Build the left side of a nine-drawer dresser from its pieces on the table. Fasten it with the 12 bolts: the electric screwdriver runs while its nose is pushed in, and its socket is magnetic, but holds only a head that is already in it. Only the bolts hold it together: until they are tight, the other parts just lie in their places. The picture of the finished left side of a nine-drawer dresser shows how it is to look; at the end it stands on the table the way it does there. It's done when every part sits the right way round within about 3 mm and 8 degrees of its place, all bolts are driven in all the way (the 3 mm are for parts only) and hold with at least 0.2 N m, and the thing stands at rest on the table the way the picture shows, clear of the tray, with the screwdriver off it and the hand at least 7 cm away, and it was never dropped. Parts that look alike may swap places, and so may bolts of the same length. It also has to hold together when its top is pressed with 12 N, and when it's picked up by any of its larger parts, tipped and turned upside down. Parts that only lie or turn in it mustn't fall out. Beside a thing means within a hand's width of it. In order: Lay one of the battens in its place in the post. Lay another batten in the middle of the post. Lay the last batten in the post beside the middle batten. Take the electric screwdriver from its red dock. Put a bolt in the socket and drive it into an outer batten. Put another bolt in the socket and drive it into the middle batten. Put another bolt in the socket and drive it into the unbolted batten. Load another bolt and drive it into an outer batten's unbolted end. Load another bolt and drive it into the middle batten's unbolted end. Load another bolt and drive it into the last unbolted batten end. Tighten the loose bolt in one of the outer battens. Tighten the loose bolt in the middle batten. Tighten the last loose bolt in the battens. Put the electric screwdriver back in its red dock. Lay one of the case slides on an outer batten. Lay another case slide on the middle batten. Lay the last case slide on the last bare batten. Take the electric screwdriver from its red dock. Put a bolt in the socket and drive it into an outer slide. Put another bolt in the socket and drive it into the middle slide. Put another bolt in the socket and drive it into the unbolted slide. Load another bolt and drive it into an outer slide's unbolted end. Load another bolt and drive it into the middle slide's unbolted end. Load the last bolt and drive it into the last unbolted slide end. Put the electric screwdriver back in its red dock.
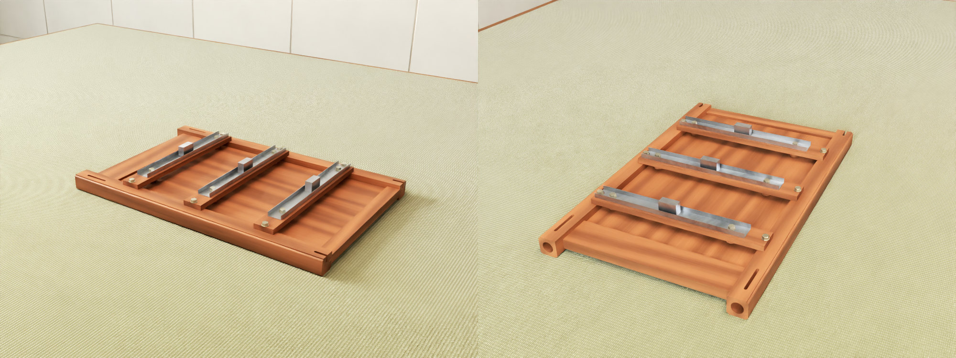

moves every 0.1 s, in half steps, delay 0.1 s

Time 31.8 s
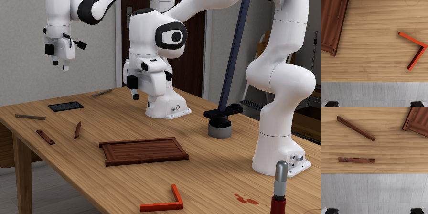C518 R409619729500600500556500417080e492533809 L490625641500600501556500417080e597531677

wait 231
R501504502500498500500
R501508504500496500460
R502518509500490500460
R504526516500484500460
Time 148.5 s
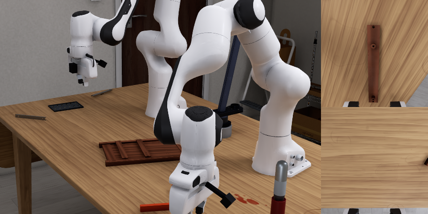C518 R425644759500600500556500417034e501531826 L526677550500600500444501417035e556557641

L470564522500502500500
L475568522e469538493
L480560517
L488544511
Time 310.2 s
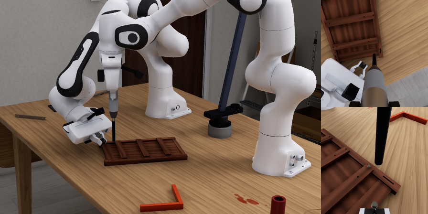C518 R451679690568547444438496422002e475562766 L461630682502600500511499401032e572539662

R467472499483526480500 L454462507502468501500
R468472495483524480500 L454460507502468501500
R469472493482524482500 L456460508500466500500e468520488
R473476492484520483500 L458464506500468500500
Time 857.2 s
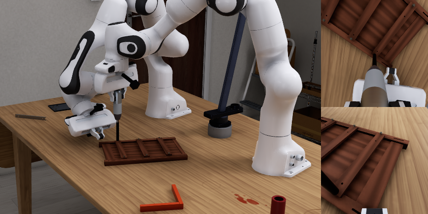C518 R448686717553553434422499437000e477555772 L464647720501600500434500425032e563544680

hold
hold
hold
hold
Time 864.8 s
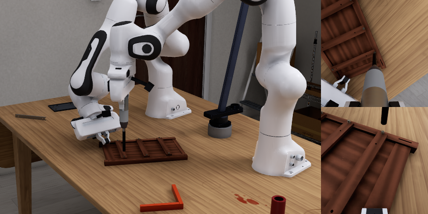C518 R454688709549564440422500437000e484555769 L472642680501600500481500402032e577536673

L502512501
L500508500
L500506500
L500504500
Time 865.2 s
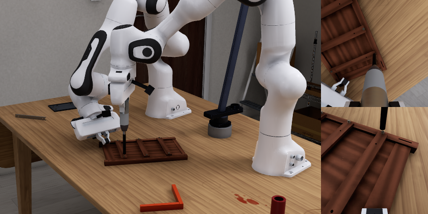C518 R454688709549564440422500437000e484555769 L473644680501600500481500402032e576536673

L501502498
hold
hold
hold
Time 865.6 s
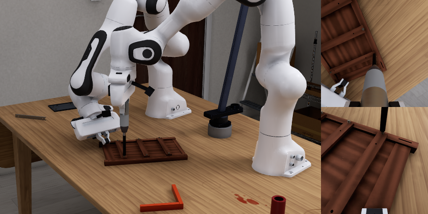C518 R454688709549564440422500437000e484555769 L473645680501600500481500402032e576536673

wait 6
L498498499
hold
hold
L500500500
hold
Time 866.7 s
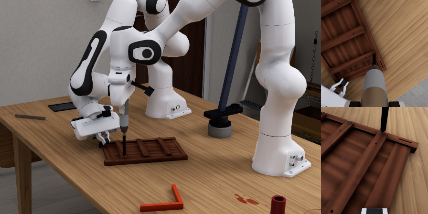C518 R454688709549564440422500437000e484555769 L472645680501600500481500402032e576536673

L500502500
L498502499
hold
L500500500
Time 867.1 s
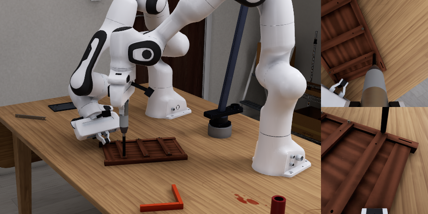C518 R454688709549564440422500437000e484555769 L472646680501600500481500402032e575537673

hold
L500500500
hold
hold
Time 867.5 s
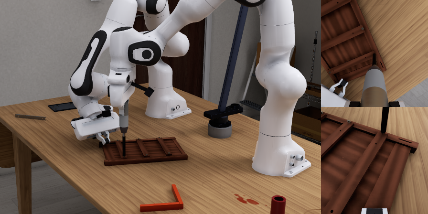C518 R454688709549564440422500437000e484555769 L472646680501600500481500402032e575537673

hold
hold
hold
hold
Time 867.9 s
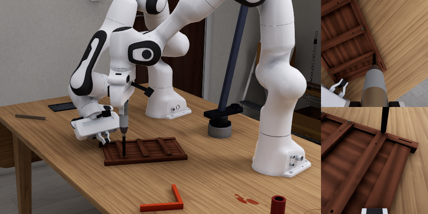C518 R454688709549564440422500437000e484555769 L472646680501600500481500402032e575537673

hold
hold
L500502500
hold
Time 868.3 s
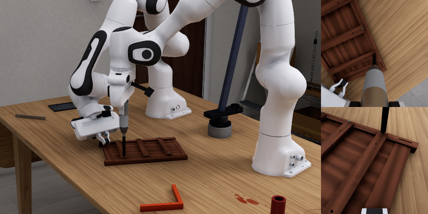C518 R454688709549564440422500437000e484555769 L472646680501600500481500402032e575537673

hold
hold
hold
hold
hold
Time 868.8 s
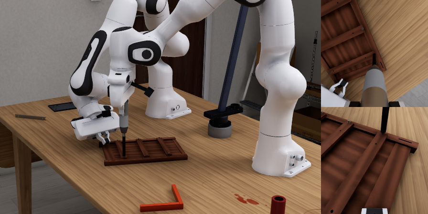C518 R454688709549564440422500437000e484555769 L472646680501600500481500402032e575537673

hold
hold
hold
hold
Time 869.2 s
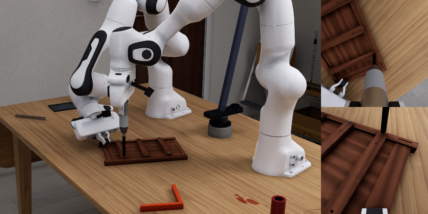C518 R454688709549564440422500437000e484555769 L472646680501600500481500402032e575537673

hold
hold
L500498500
L500494500
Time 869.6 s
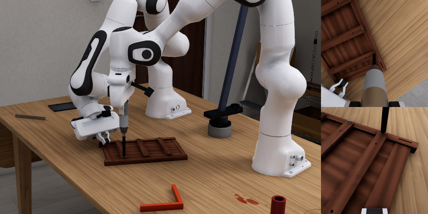C518 R454688709549564440422500437000e484555769 L472646680501600500481500402032e576537673

hold
hold
L502498501
hold
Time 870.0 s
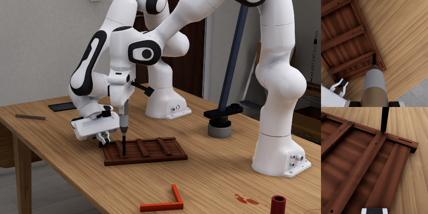C518 R454688709549564440422500437000e484555769 L472645680501600500481500402032e576536673

hold
L499498502
L499500502
L500502500
L501502498
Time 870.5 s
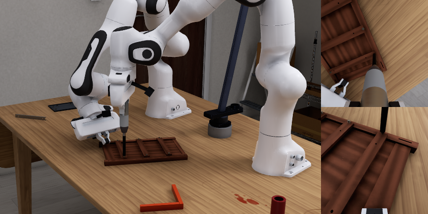C518 R454688709549564440422500437000e484555769 L473646680501600500481500402032e576537673

hold
L500500500
hold
hold
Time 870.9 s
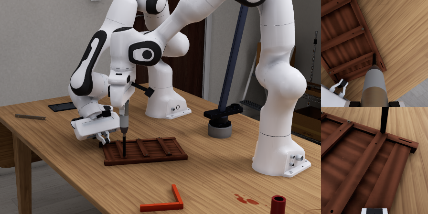C518 R454688709549564440422500437000e484555769 L472646680501600500481500402032e576537673

hold
hold
hold
hold
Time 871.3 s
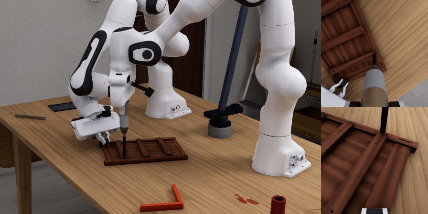C518 R454688709549564440422500437000e484555769 L473646680501600500481500402032e576537673

hold
hold
hold
hold
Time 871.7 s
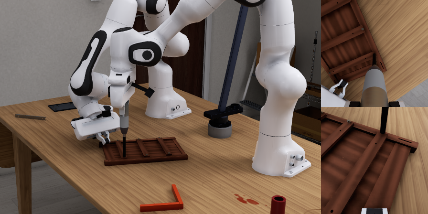C518 R454688709549564440422500437000e484555769 L473646680501600500481500402032e576537673

hold
L500498500
L500500500
L502504501
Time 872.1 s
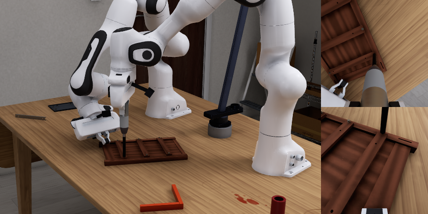C518 R454688709549564440422500437000e484555769 L473646680501600500481500402032e575537673

L502506501
L502508501
L502510501
L504510499
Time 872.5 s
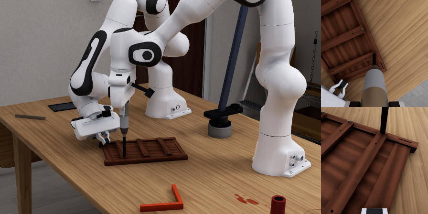C518 R454688709549564440422500437000e484555769 L473647680501600500481500402032e575537673

L504510499
hold
L502510501
hold
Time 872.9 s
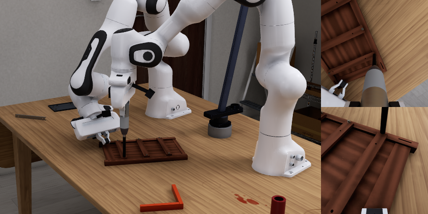C518 R454688709549564440422500437000e484555769 L473647680501600500481500402032e575537673

hold
hold
hold
hold
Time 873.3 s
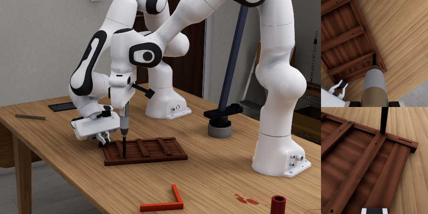C518 R454688709549564440422500437000e484555769 L473647680501600500481500402032e575537673

hold
hold
hold
hold
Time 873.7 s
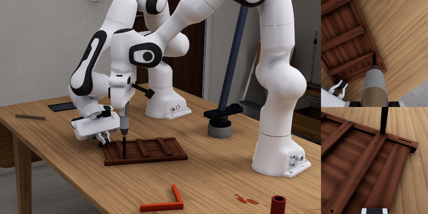C518 R454688709549564440422500437000e484555769 L473647680501600500481500402032e575537673

hold
hold
hold
hold
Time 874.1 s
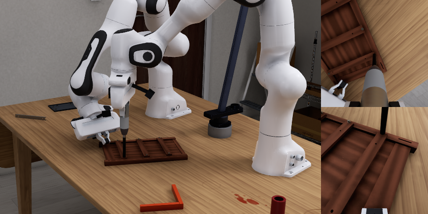C518 R454688709549564440422500437000e484555769 L473647680501600500481500402032e575537673

hold
hold
hold
hold
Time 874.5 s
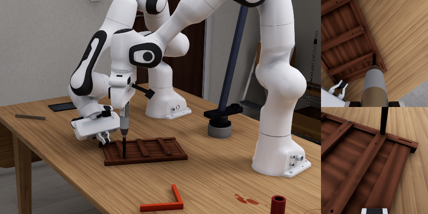C518 R454688709549564440422500437000e484555769 L473647680501600500481500402032e575537673

hold
hold
hold
L504508499
L504510499
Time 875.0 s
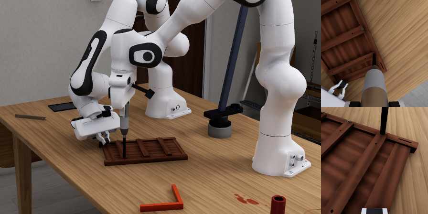C518 R454688709549564440422500437000e484555769 L473647680501600500481500402032e575537673

hold
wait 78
R502502501 L502508501
R502504501
R500506500 L502506501
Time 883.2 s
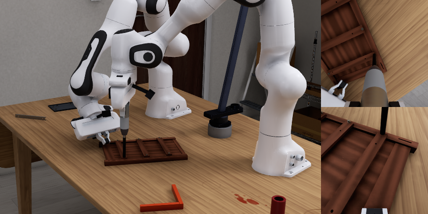C518 R454688709549563440422500437000e484555769 L473648680501600500481500402032e575537673

R498506499
R500506500 L502506501
L502506501
R500502500 L502504501
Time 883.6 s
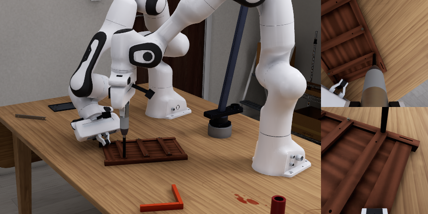C518 R454690709549564440422500437000e484556768 L473647680501600500481500402032e575537673

R500502500
R500502500 L502504501
L502504501
R498502499 L502502501
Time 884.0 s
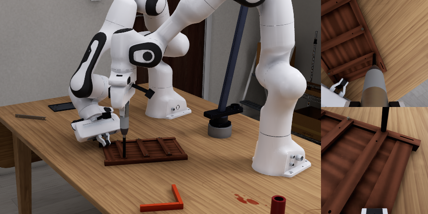C518 R454690709549563440422500437000e484556768 L473647680501600500481500402032e575537673

L499502502
R500504500
L500502500
R500506500
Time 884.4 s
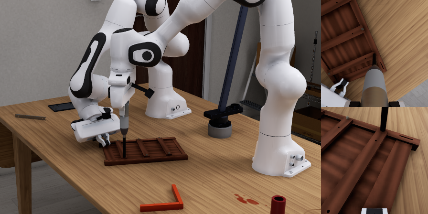C518 R454690709549563440422500437000e483556768 L473647680501600500481500402032e575537673

R499508502 L500500500
R501510502502500501500
R503512503 L500498500
R503512503 L500494500
